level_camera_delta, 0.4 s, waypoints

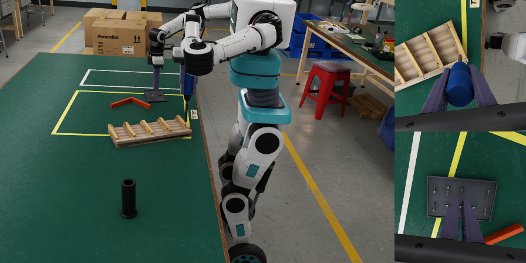R -156 676 1754, 0 100 0, 23 0 -97, 6. L 3 534 1377, 0 100 0, 98 0 18, 35. Base. Camera 724, 3 46 89, 100 -7 0

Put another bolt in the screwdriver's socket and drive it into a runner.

R500500500500500500502 L500506500500500500465 B500500500
